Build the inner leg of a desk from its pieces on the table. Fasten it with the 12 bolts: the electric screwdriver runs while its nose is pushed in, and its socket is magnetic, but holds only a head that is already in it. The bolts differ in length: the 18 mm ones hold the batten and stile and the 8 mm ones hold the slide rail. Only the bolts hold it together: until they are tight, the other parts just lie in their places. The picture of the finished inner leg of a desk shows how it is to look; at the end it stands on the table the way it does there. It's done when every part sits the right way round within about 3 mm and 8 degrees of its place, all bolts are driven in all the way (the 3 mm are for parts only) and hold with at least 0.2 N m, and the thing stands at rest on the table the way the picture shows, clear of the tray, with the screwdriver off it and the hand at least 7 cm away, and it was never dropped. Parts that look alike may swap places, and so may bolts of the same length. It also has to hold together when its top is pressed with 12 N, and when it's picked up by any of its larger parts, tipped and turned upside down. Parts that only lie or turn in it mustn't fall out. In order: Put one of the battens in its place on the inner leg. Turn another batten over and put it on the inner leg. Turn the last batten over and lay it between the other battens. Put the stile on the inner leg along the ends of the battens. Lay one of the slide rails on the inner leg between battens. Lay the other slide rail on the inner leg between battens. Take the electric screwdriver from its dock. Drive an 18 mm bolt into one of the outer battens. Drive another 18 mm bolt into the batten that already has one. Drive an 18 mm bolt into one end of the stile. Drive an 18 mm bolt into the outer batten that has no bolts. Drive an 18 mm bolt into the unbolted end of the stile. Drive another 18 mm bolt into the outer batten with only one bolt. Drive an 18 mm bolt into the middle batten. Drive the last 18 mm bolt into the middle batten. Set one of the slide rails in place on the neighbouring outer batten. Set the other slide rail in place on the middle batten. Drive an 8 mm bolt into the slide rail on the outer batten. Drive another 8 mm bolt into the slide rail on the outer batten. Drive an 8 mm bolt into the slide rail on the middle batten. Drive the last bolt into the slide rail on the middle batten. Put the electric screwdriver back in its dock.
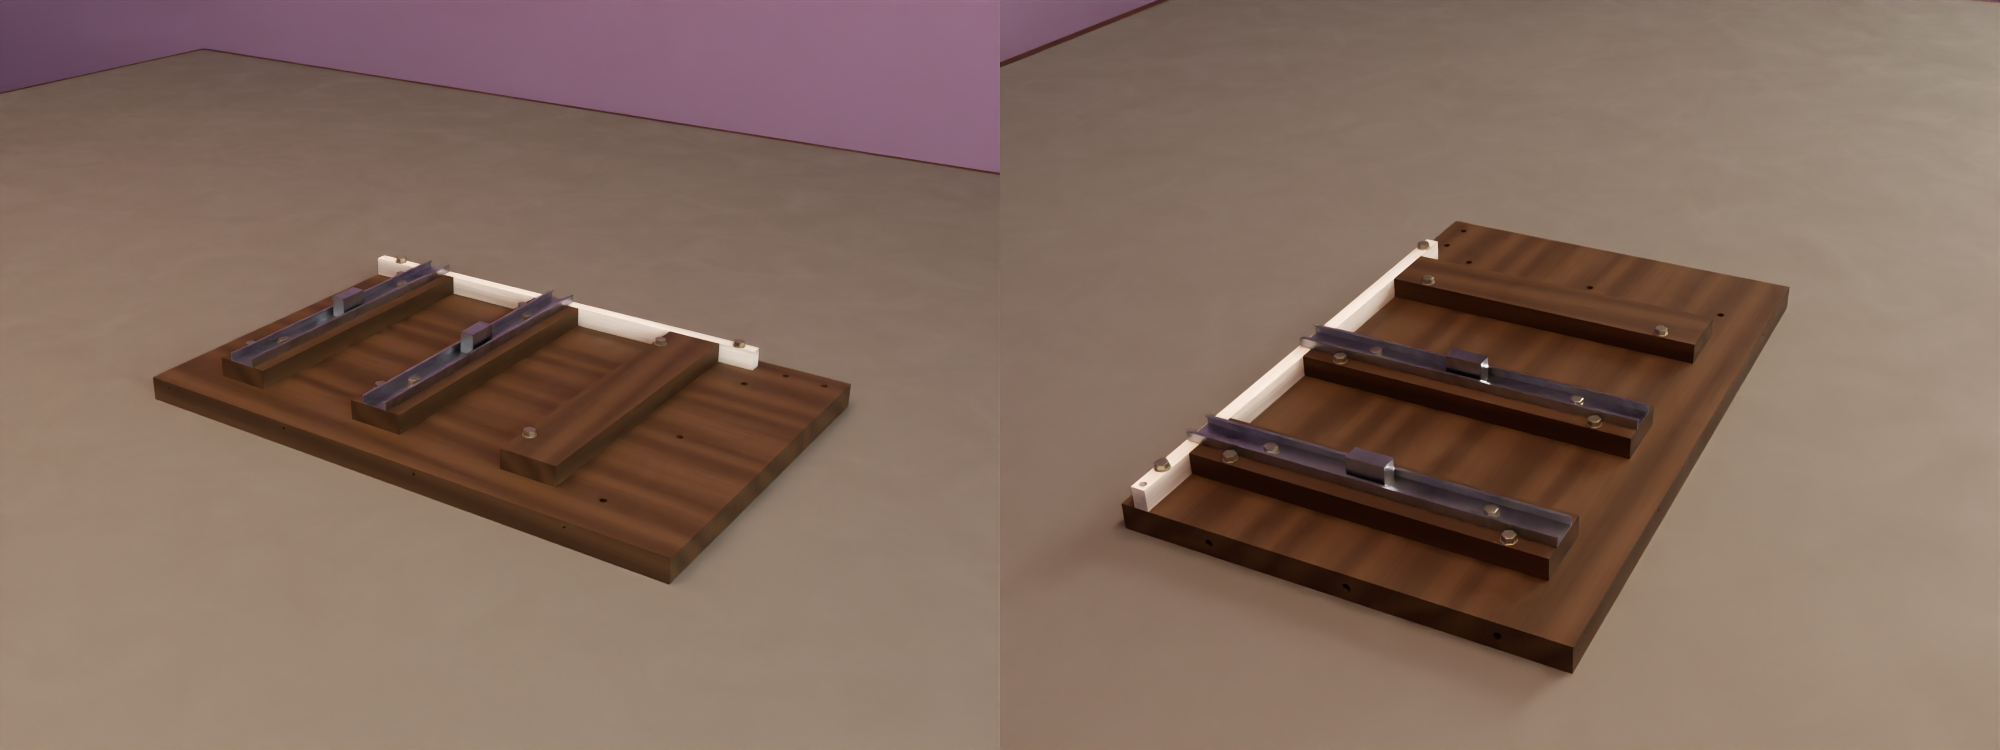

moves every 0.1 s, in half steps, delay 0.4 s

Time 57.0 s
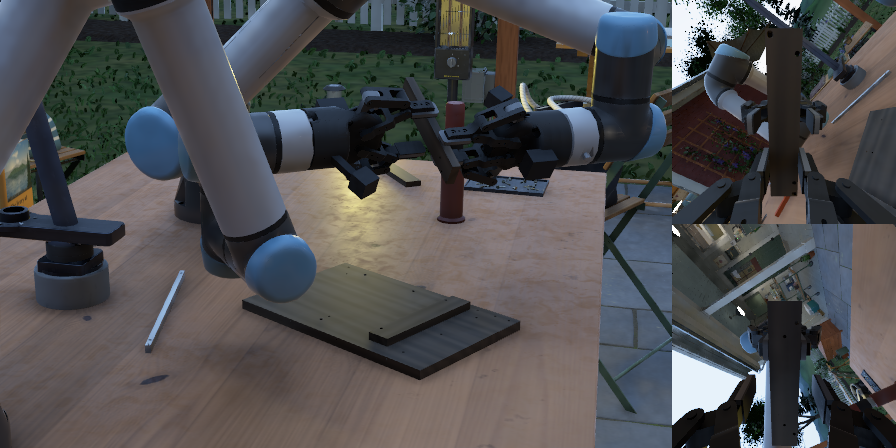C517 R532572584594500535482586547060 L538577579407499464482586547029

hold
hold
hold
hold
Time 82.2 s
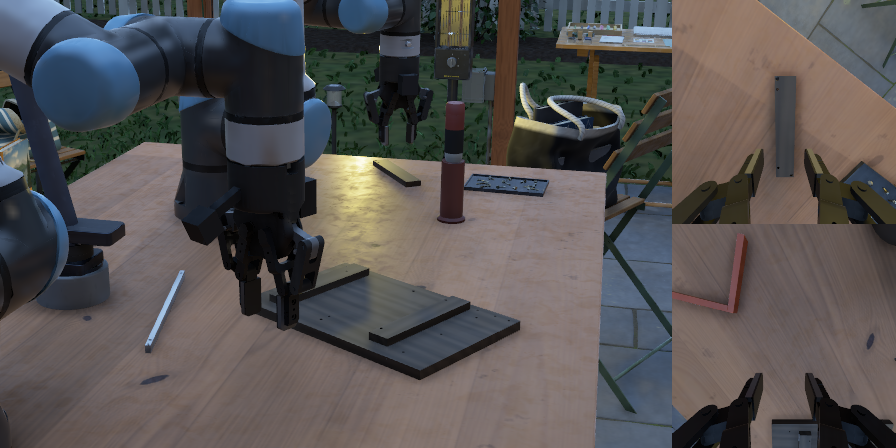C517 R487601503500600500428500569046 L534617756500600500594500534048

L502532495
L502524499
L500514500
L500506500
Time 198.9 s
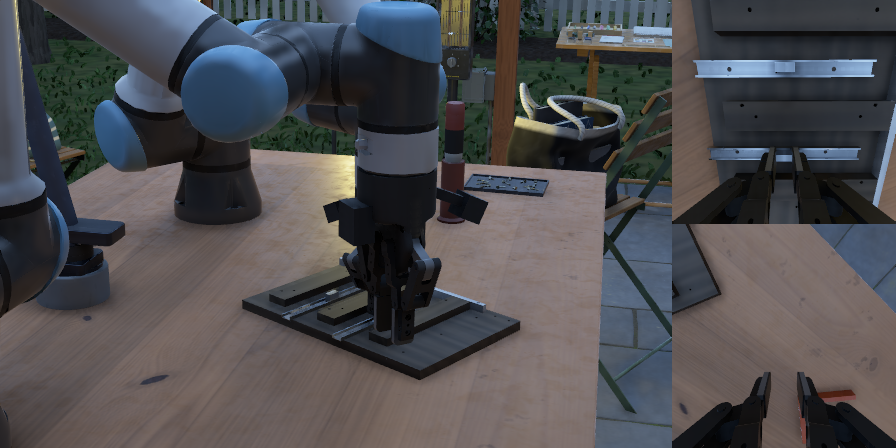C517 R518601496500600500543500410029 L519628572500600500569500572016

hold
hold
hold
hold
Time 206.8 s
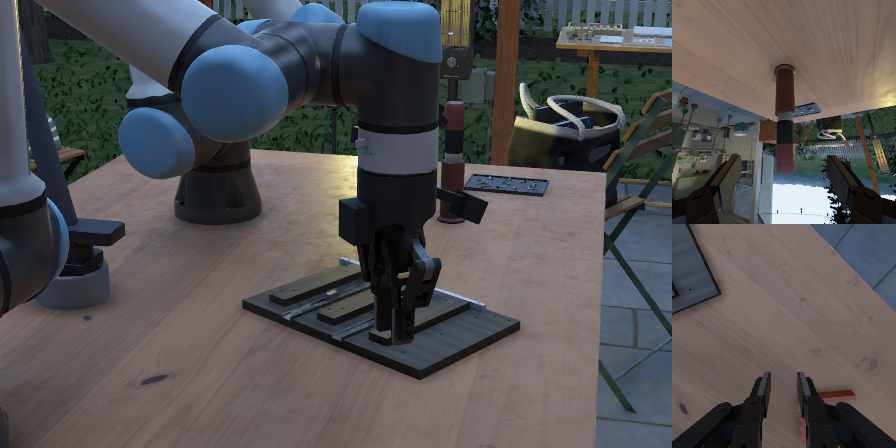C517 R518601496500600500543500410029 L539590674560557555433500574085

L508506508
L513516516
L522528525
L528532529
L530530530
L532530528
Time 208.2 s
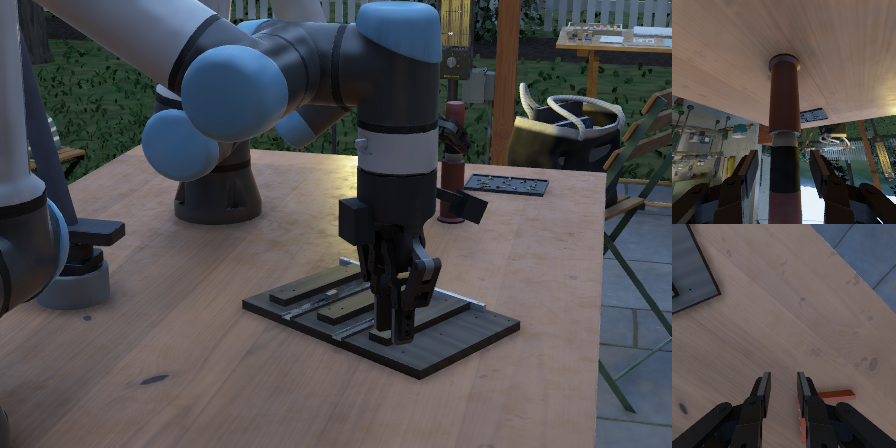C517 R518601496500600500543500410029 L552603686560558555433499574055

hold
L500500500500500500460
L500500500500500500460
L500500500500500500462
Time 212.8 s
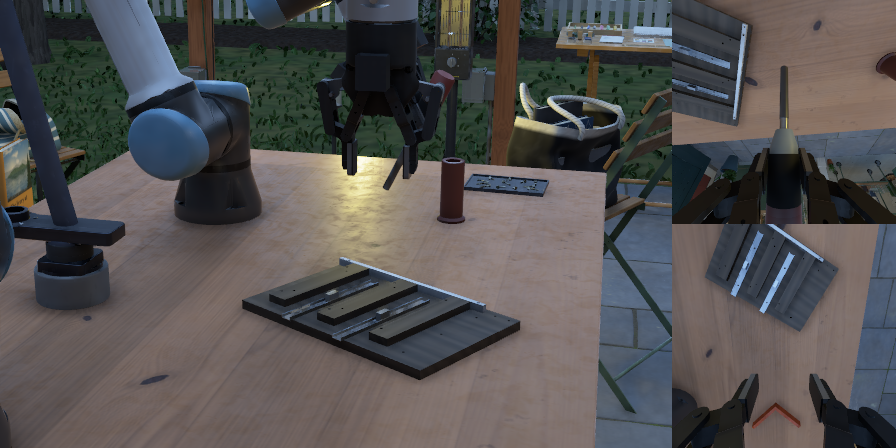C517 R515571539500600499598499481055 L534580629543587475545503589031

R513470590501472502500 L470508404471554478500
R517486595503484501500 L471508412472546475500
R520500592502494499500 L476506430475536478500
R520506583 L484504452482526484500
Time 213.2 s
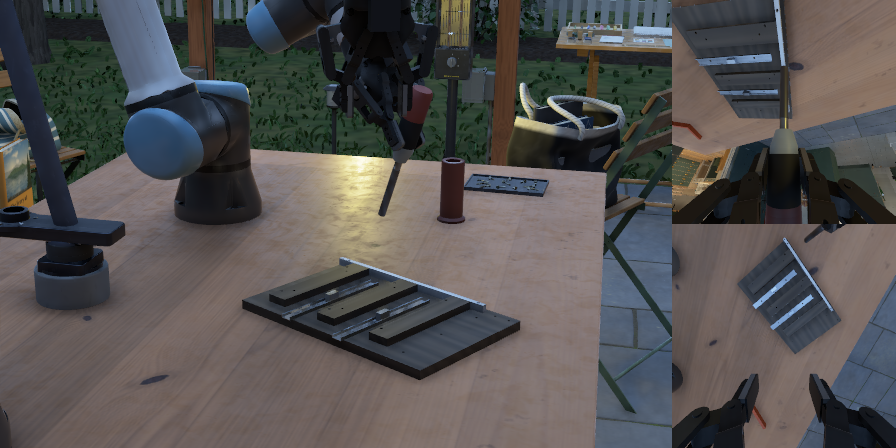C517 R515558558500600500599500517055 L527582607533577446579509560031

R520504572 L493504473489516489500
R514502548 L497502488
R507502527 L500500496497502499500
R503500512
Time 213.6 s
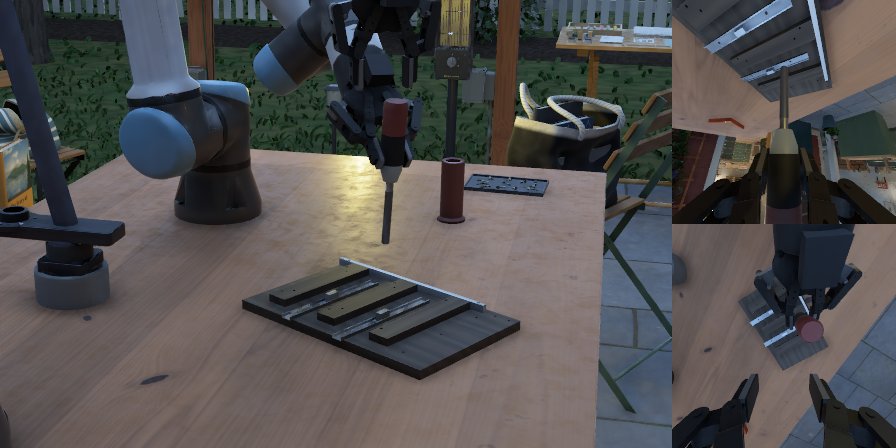C517 R519556578500600499596500528055 L522584589524562425595502532031

hold
R502502499
hold
hold
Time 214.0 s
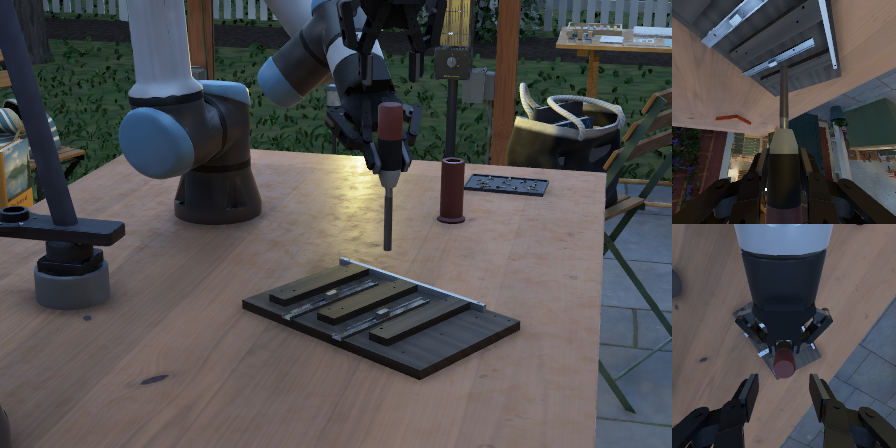C517 R521556587500600500596500527055 L521584587523558422596500528031

hold
hold
hold
hold
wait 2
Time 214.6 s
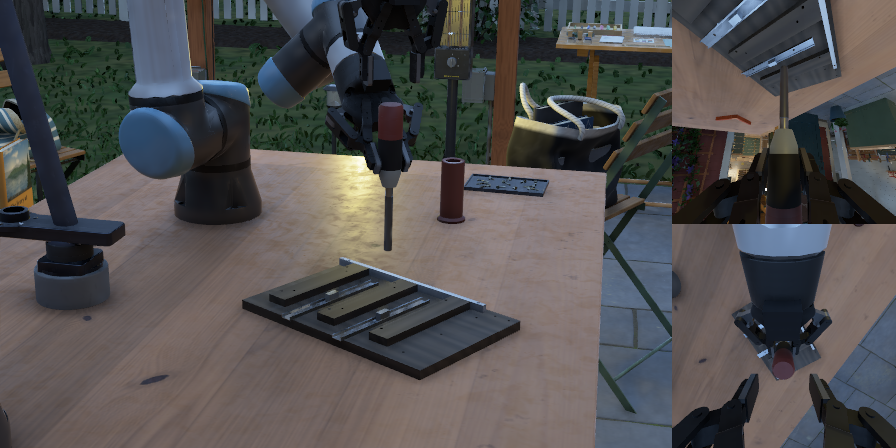C517 R521556587500600500596500527055 L521584587523558422596500528031

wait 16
R500502500
R500506500
R499516498
R501530497
R501538497
R499540498
R499536498
R499532498
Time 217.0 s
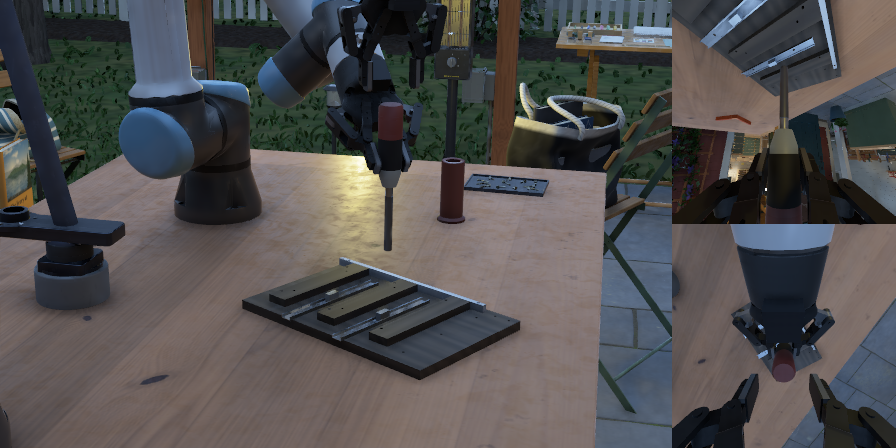C517 R521559587500600500596500527055 L521584587523558422596500528031

R497528499
R500526500
R501524502
R501518502
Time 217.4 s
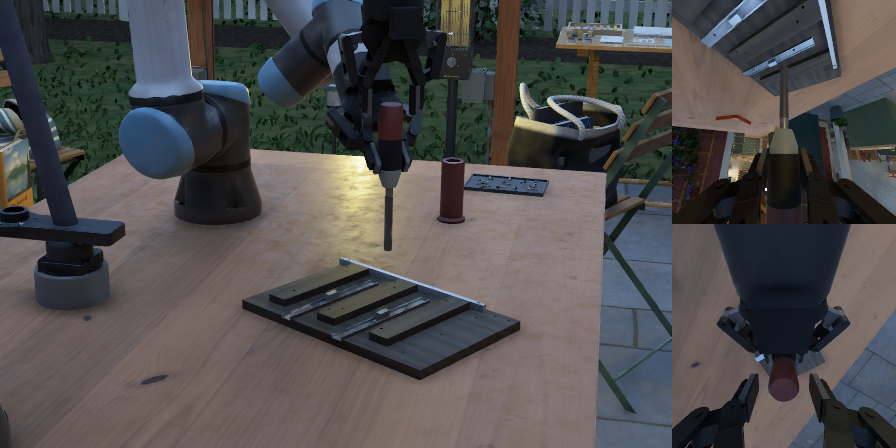C517 R521567587500600500596500527055 L521584587523558422596500528031

R501510502
hold
hold
R500500500500500500460
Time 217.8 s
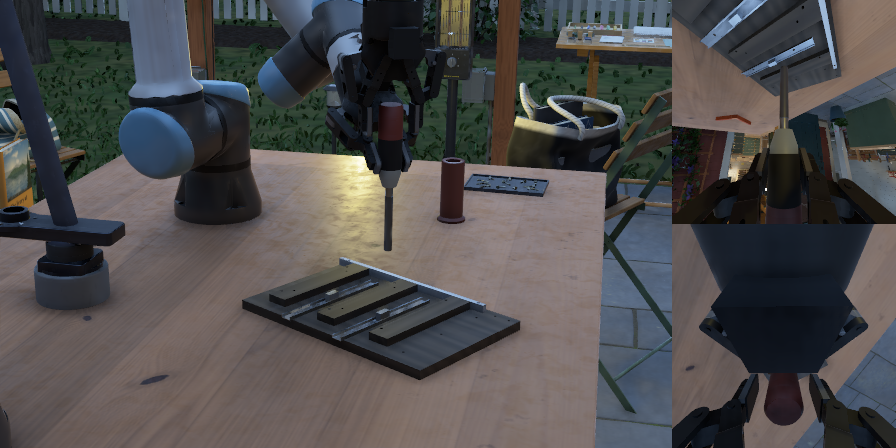C517 R521573587500600500596500527055 L521584587523558422596500528031

R500500500500500500460
R500500500500500500465
hold
hold
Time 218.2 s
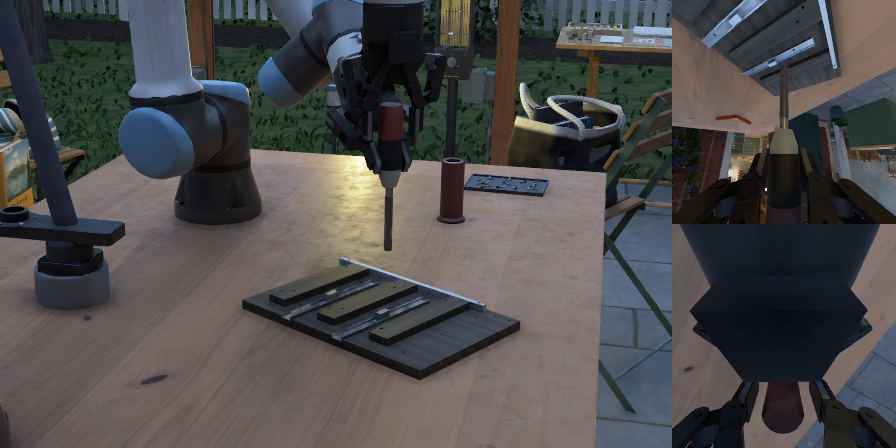C517 R521573587500600500596500527054 L521584587523558422596500528031

hold
hold
hold
hold
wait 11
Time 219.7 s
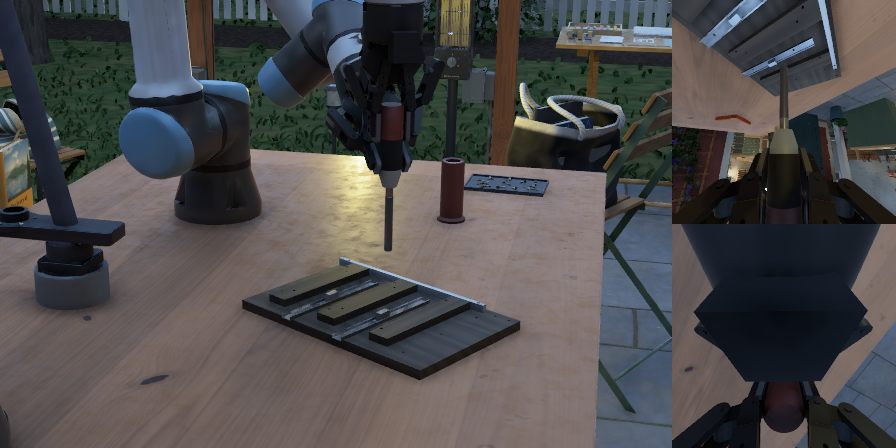C517 R521573587500600500596500527031 L521584587523558422596500528031

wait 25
L498500501500500500524
hold
hold
hold
hold
hold
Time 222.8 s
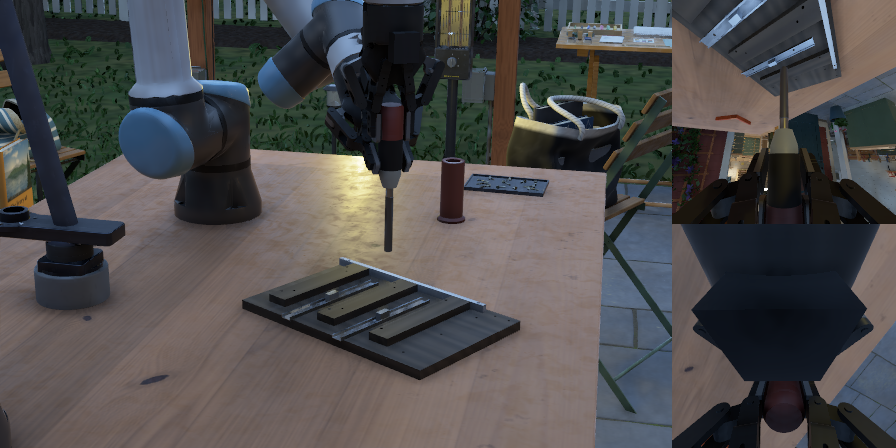C517 R521574587500600500596500527031 L521584587523558422596500528048

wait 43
R499496498500504500500 L502498504
R498494494500512500500 L499494509
R496488485500528500500 L496484521
R492484477500544500500 L493476534
R489480470500558500500 L492470547
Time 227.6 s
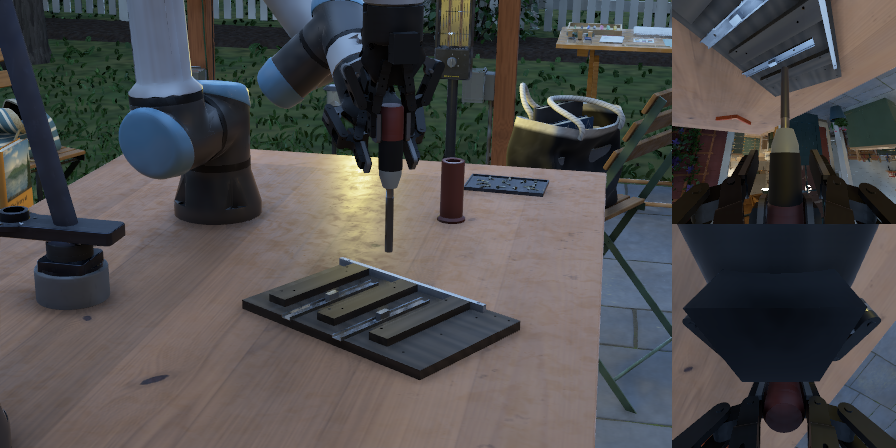C517 R521574587500600500596500527031 L521584587523558422596500528055

R489478463498570501500 L494466557500500500460
R489474459498576501500 L502478565503500503460
R487474460498574501500 L512492573509498505460
R490476465498566501500 L526506580511496506478
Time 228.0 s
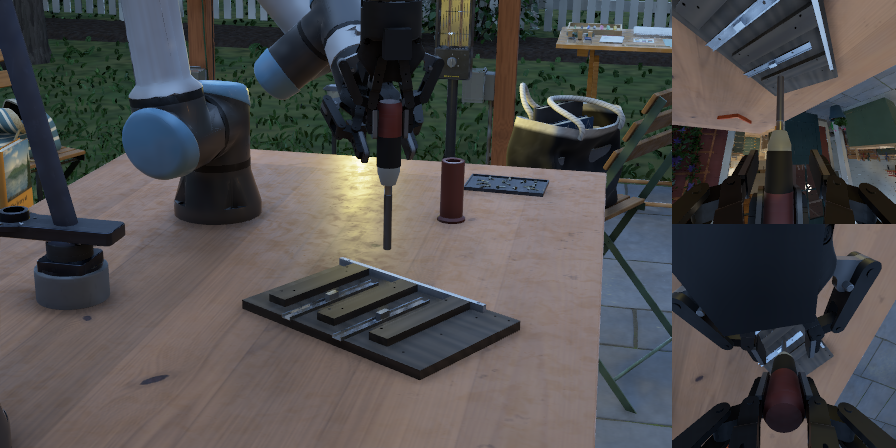C517 R520572584500600500600500507031 L520581591523558422596500528055

R490482472498552501500 L536520585513496505500
R495488483498532501500 L541526587514496507500
R498492490498518501500 L543528590514494507500
L545532590514494507500
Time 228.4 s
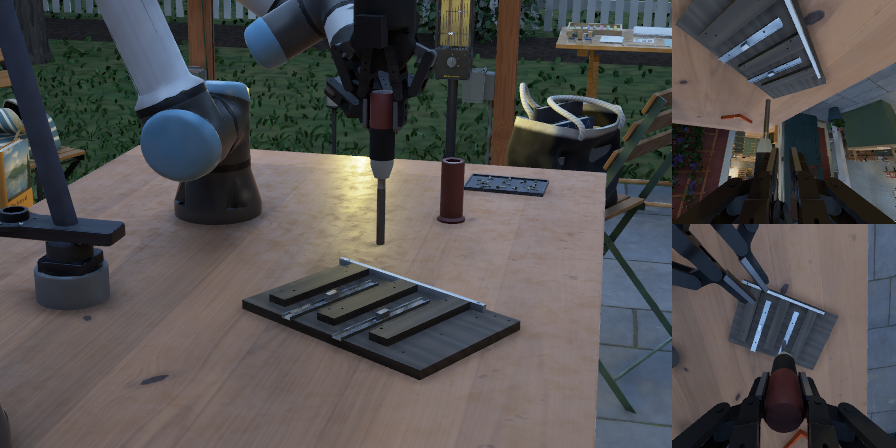C517 R518567575500600500589500454031 L520576605522559423596501528015

R500498500500502500500 L547536591514494507500
R500498500 L547534589515494509500
L547534591515494509500
L548532592516496506500
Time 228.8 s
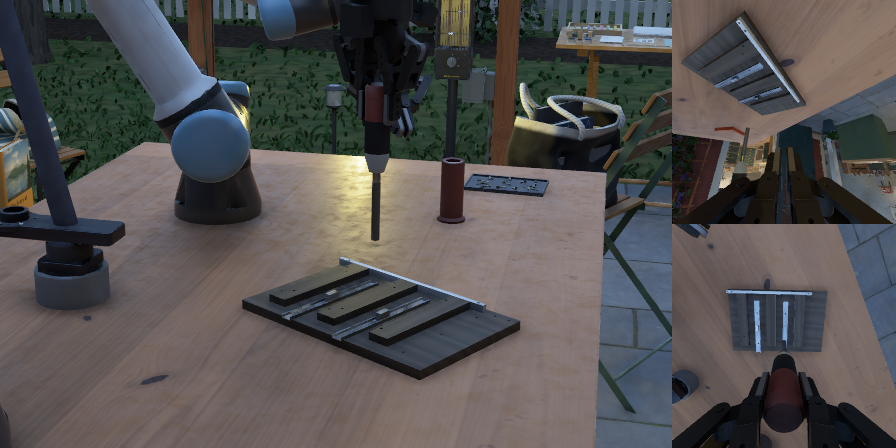C517 R516564571499600499573500431031 L528581624522566428595503531005

L547532591516496506500
L547530589514494507500
L545532590513492505500
L545530590515494504500
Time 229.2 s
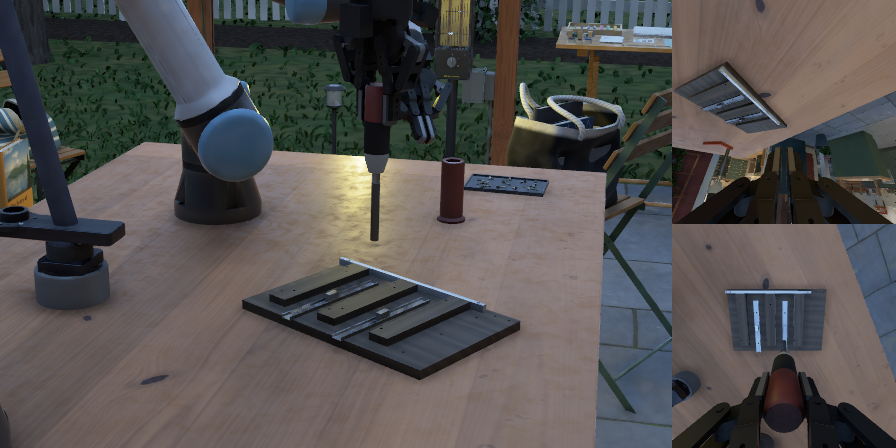C517 R516564571499600499572500431031 L538588643521573435593505536005

L546530587516494506500
L547530589516492506500
L547532591513492505500
L545530590513494505500
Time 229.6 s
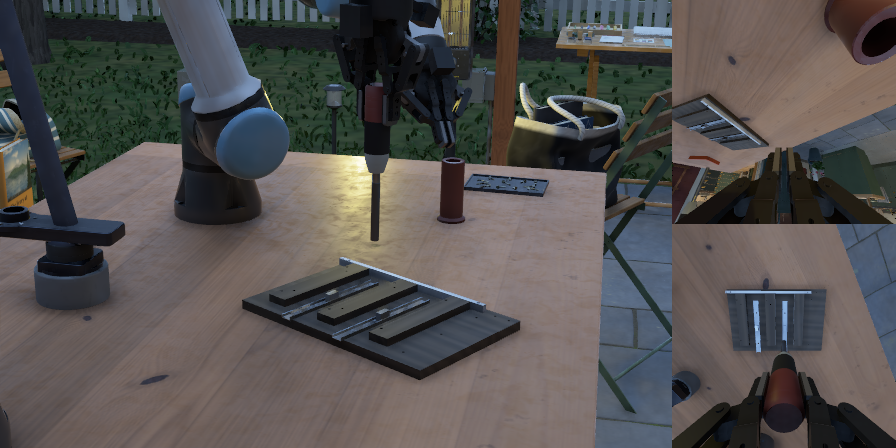C517 R516564571499600499572500431031 L548595663520580443592506540005

L545530590515494504500
L545530590515494504500
L547530591515492504500
L547530589515492504500
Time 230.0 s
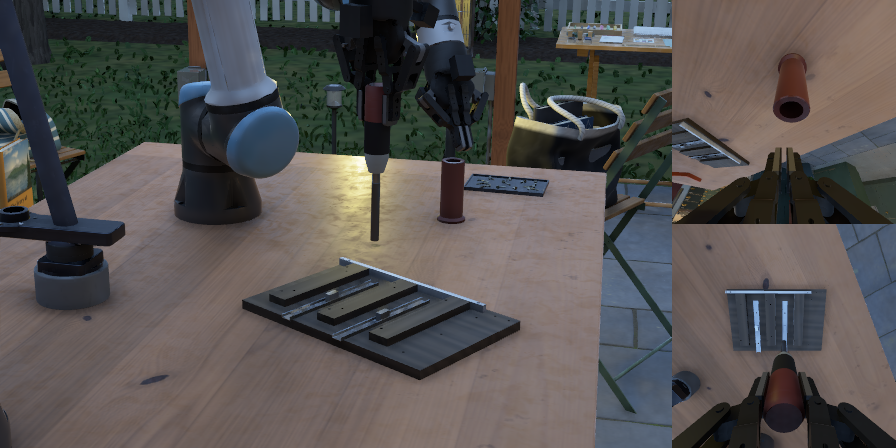C517 R516564571499600499572500431031 L557601682518585451589506544005

L549530588514492503500
L549530588514492503500
L547528589514492503500
L546528587514494503500
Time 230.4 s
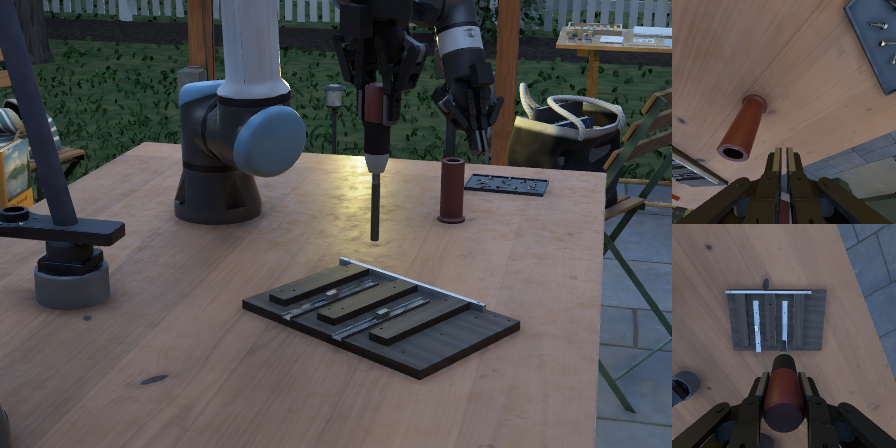C517 R516564571499600499572500431031 L567607701517590460587506549005

L545530585514494503500
L539534575512494503500
L530538561510494502500
L522540541
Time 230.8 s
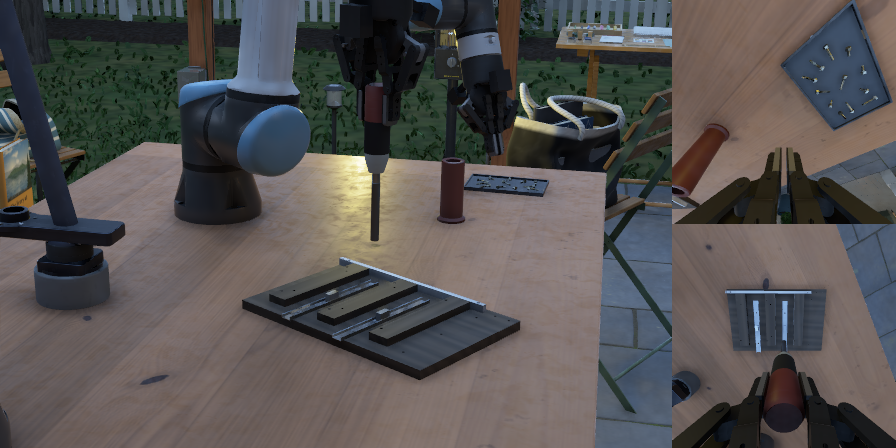C517 R516564571499600499572500431031 L576613720516594469584503554005

L512534519504498498500
L505524507
L503516501
hold
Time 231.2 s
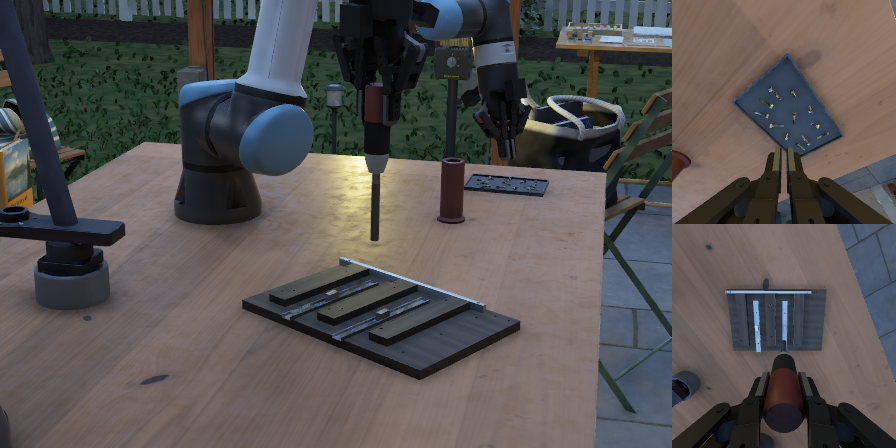C517 R516564571499600499572500431031 L584620736514596477582502557005

hold
hold
hold
hold
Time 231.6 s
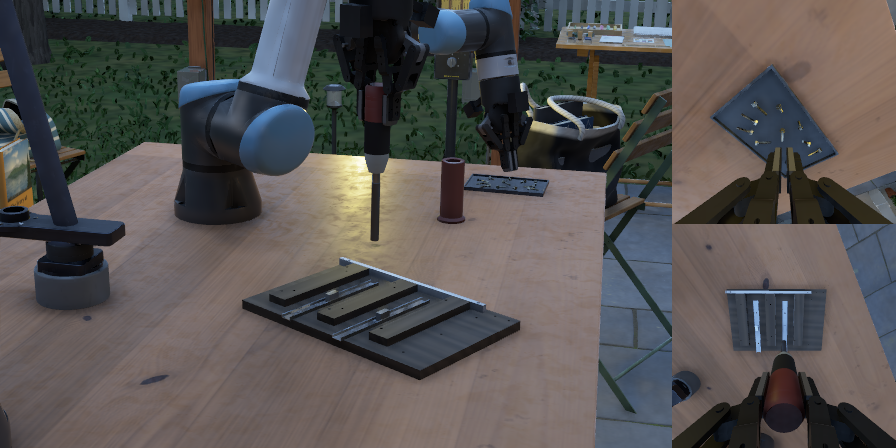C517 R516564571499600499572500431031 L586625739515597479581501558005

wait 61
L498506501500502500500
L497514499500504500500
L497520499501504502500
L497522499500504500500
L497520499500504500500
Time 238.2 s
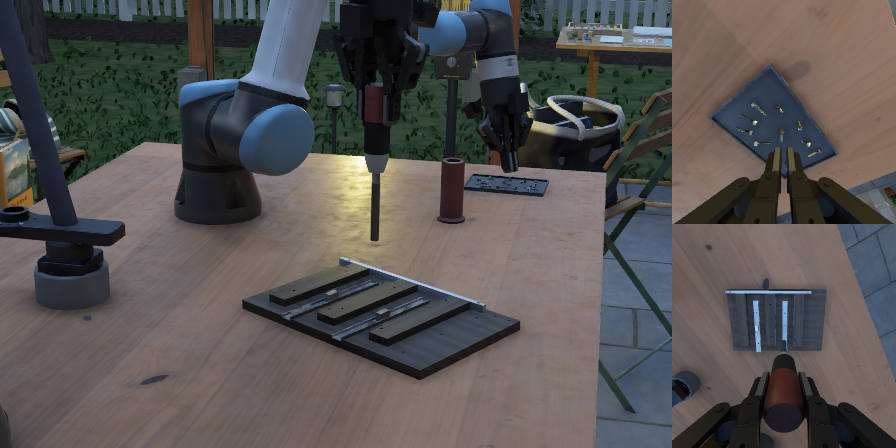C517 R516564571499600499572500431031 L586625739515597479582500558005

L497514503503502501500
L496508506511500506500
L495504504521500513500
L496502502527500517500
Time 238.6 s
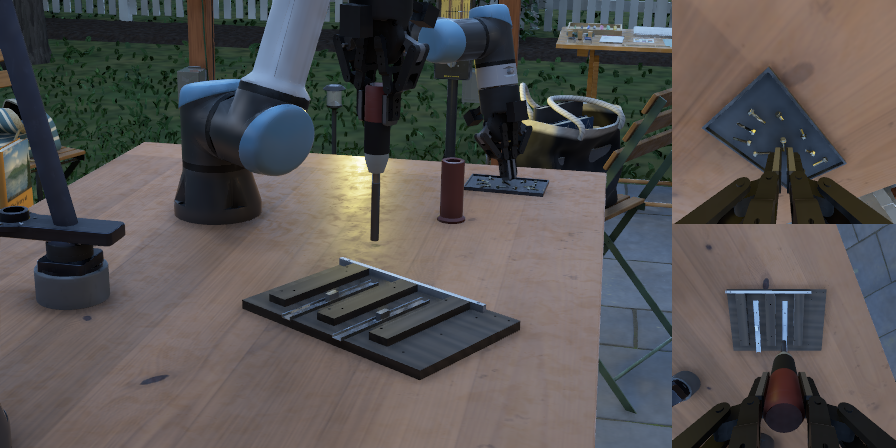C517 R516564571499600499572500431031 L585630739514597478583500555005

L498502501529500518500
L500502500521500513500
R500498500 L502502499
hold
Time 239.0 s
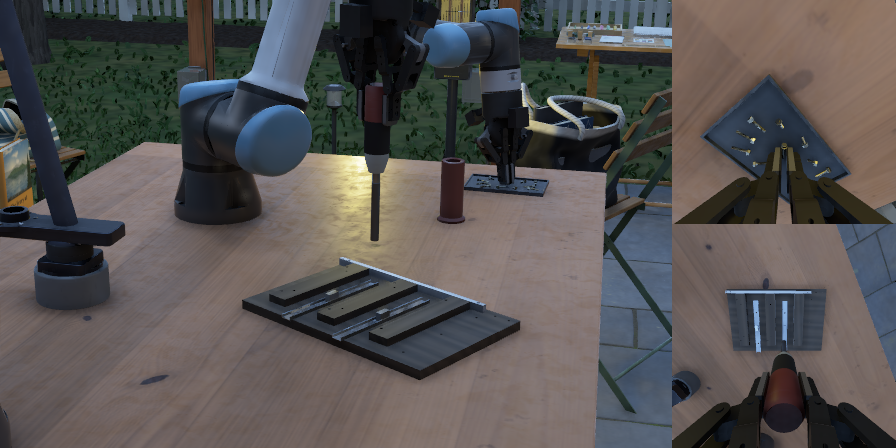C517 R516564571499600499572500431031 L584631740507599488584500555005

L502502499
L501504497
L501506497
L501500497
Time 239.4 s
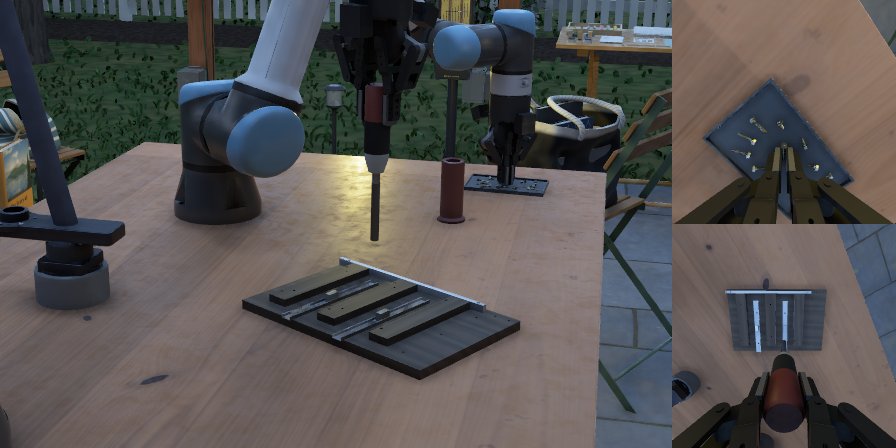C517 R516564571499600499572500431031 L584632740500600500584500555004

hold
L500506500
hold
L498500501
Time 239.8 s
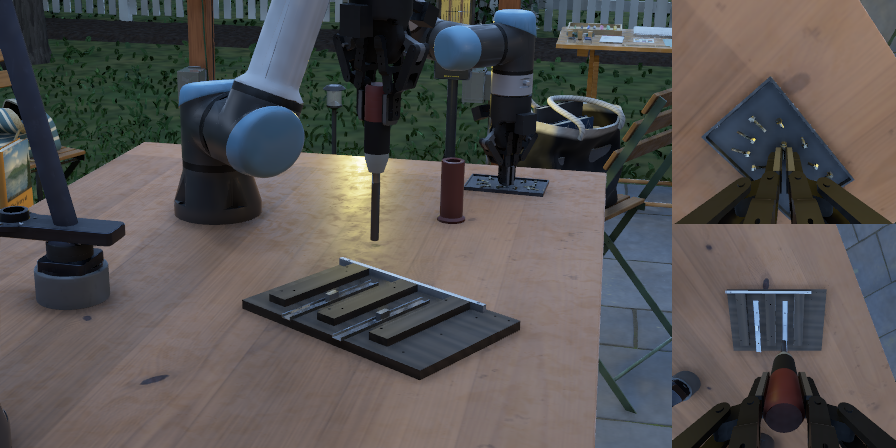C517 R516564571499600499572500431031 L585632740500600500584500555003

hold
L500506500
hold
L500500500
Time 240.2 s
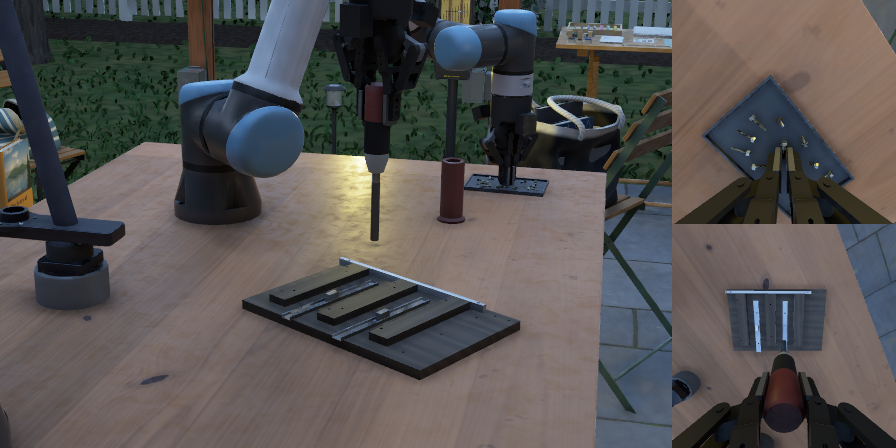C517 R516564571499600499572500431031 L585632739500600500584500555004

hold
L500504500
hold
L500498500
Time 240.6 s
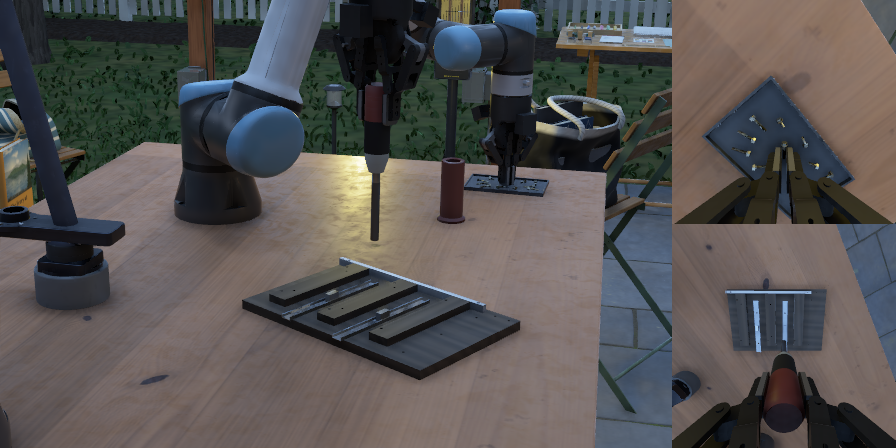C517 R516564571499600499572500431031 L585632739500600500584500555004

hold
L500504500
L500506500
L500498500
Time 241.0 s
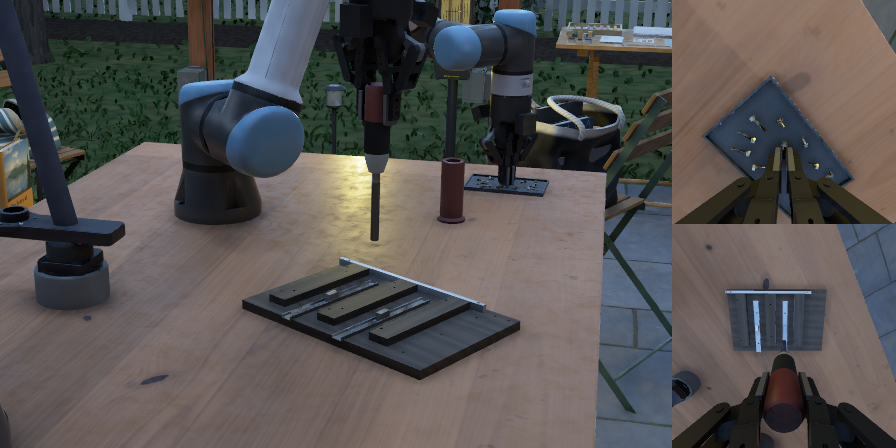C517 R516564571499600499572500431031 L585632739500600500584500555004

hold
L500504500
hold
L500498500
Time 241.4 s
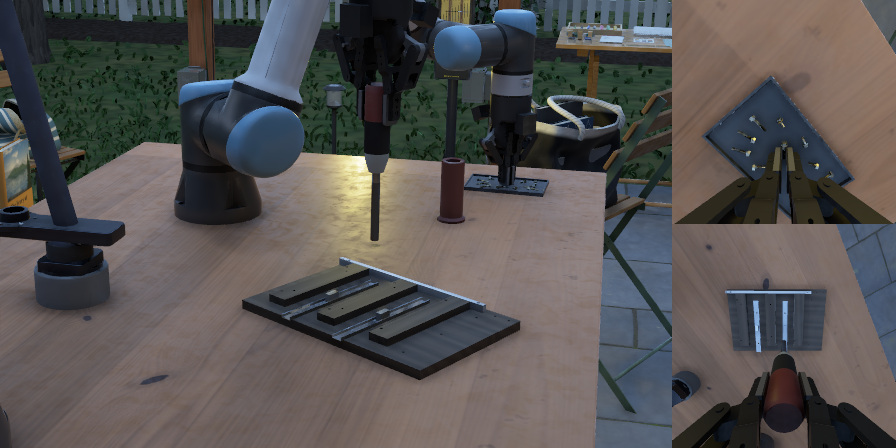C517 R516564571499600499572500431031 L585632739500600500584500555004

hold
L500502500
hold
L498496501
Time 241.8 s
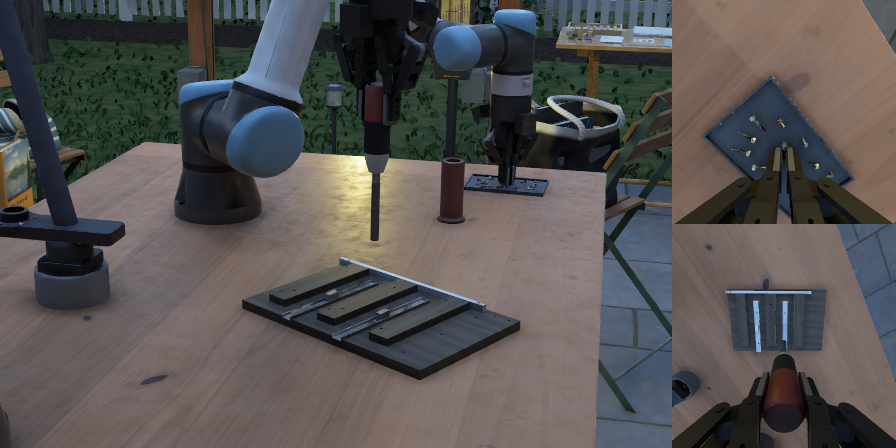C517 R516564571499600499572500431031 L585632739500600500584500555004

hold
L501504502
hold
L500502500
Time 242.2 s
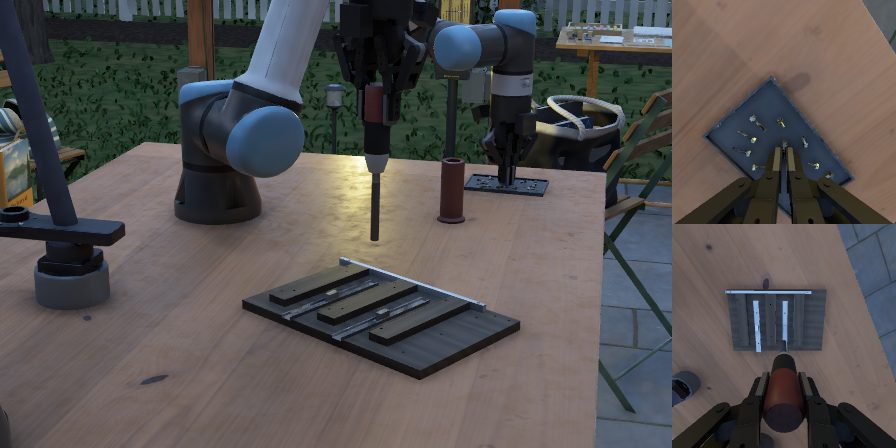C517 R516564571499600499572500431031 L585632739500600500584500555005

L500496500
L500502500
hold
hold
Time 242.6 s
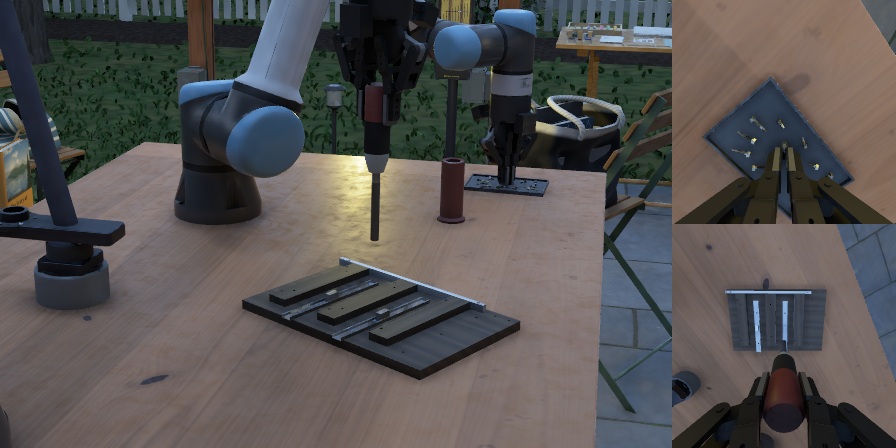C517 R516564571499600499572500431031 L585632740500600500584500555004

hold
hold
L500498500
hold
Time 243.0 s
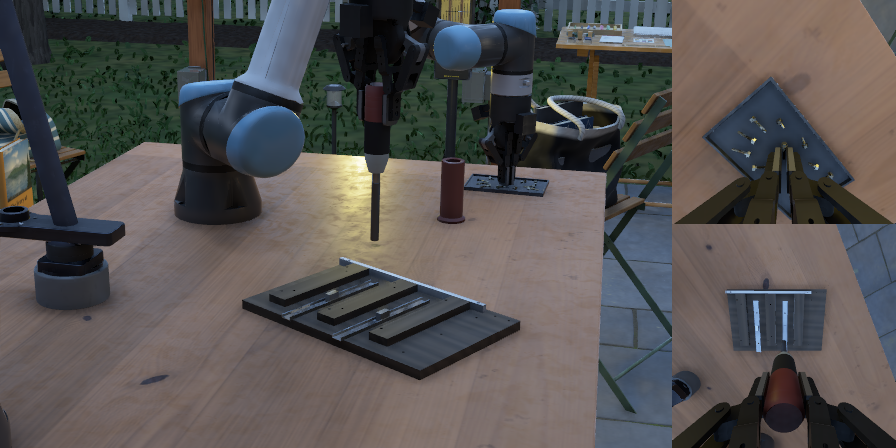C517 R516564571499600499572500431031 L585632740500600500584500555005

L502504499
hold
hold
L500498500
